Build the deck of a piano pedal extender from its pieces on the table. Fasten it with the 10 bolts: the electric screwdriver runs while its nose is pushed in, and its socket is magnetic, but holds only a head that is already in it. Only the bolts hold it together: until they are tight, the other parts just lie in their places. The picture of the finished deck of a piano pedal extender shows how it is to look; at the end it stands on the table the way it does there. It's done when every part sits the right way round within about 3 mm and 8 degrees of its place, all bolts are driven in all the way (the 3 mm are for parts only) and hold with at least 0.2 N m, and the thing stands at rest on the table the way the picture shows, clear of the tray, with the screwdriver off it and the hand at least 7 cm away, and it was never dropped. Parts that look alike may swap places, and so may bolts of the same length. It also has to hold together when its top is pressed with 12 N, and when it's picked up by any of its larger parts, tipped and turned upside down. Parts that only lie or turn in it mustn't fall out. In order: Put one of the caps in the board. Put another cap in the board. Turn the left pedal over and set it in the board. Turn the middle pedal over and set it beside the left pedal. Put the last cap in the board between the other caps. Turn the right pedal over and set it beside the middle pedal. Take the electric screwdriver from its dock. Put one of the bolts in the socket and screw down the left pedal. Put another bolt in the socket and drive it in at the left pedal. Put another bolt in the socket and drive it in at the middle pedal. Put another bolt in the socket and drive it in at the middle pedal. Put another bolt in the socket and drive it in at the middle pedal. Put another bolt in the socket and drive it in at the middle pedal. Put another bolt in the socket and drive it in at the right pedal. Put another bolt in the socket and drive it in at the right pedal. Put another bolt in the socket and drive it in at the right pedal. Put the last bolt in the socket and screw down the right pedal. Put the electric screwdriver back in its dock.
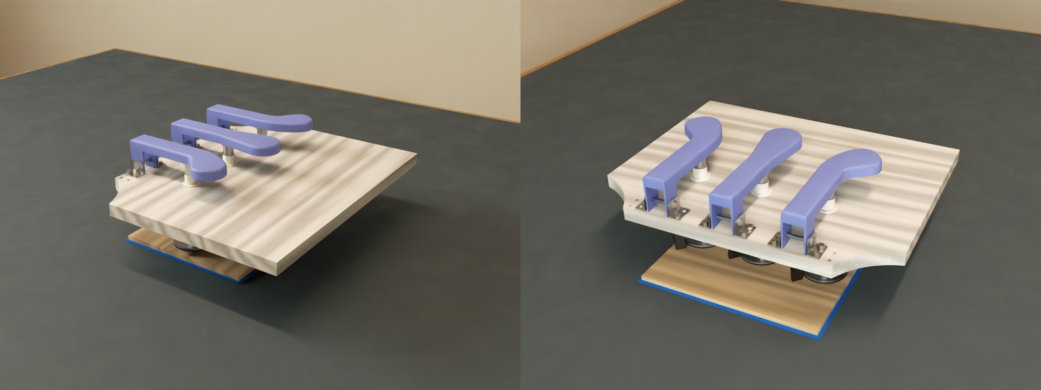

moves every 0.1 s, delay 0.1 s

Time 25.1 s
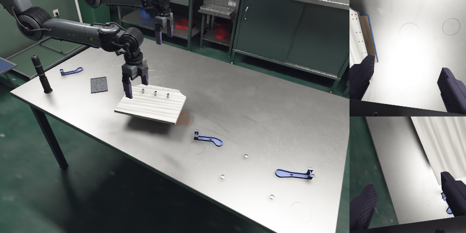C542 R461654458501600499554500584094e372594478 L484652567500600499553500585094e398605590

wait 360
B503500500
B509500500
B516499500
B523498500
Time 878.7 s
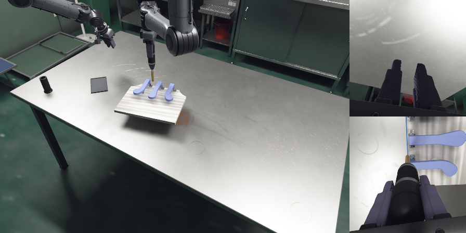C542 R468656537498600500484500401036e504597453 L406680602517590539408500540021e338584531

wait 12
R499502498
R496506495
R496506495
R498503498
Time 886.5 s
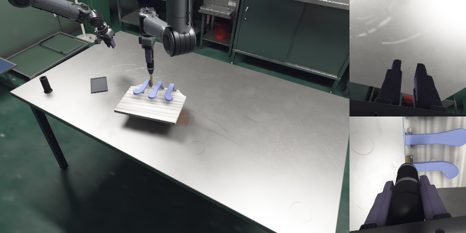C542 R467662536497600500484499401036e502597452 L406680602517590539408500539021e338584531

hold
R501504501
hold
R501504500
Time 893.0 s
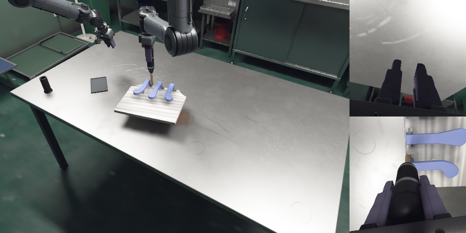C542 R467661536498600501484501401036e503596452 L406680602517590539408500539021e338584531

hold
R500499500
hold
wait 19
R499496498
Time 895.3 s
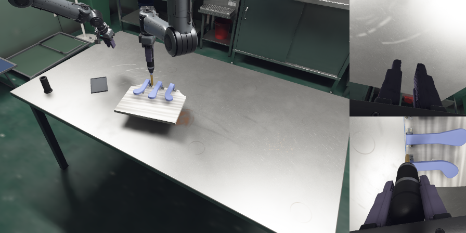C542 R467661536498600501484500401036e503596452 L406680602517590539408500540021e338584531

R498492494
R498494493
R498500495
R497502498
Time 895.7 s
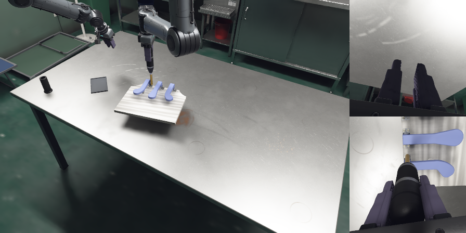C542 R466659533498600501484500401036e505596451 L406680602517590539408500540021e338584531

R498502500
R500501501
R500502500
R500503500
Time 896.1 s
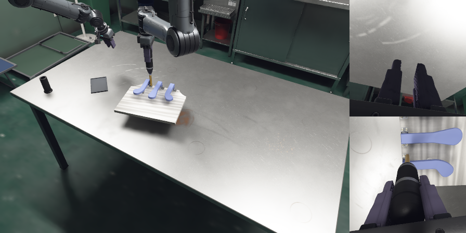C542 R466660533498600500484500401036e505596451 L406680602517590539408500540021e338584531

R499503500
R499501501
R500502501
R500503500
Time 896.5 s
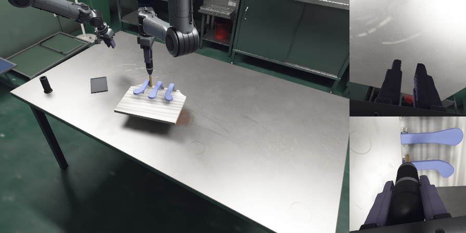C542 R465661533498600500484500401036e505596451 L406680602517590539408500540021e338584531

R500503500
R500503500
R500504500
R499505500
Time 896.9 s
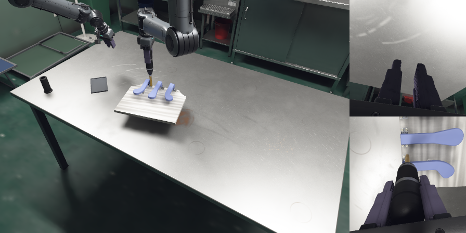C542 R466661533498600500484500401036e504596451 L406680602517590539408500540021e338584531

R499505500
hold
hold
R500505500
